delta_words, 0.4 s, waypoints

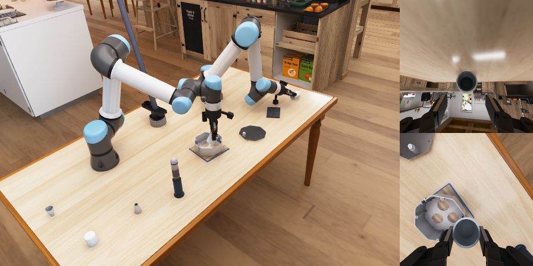R -5 940 1320, -5 100 -1, 8 0 -100, 43. L 488 1030 1840, 71 50 50, -58 1 82, 66. Camera 1093, -4 58 82, 100 8 0

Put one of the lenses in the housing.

R left 3 down 12 away 59 tipaway 2 ccw 3 tipright 20 close 13 L right 0
